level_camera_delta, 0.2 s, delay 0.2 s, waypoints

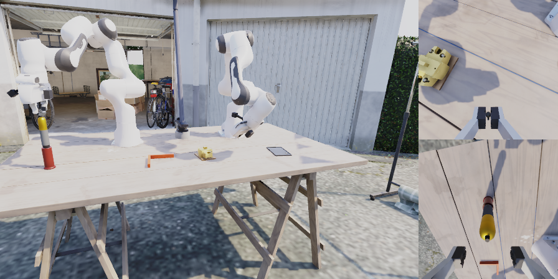R -725 176 1035, 0 100 -1, -18 1 98, 60. L 165 337 1270, -46 78 43, 68 1 73, 6. Camera 448, 1 28 96, 100 -2 0

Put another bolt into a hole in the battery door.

R500500500500500500500 L408488472534598514494
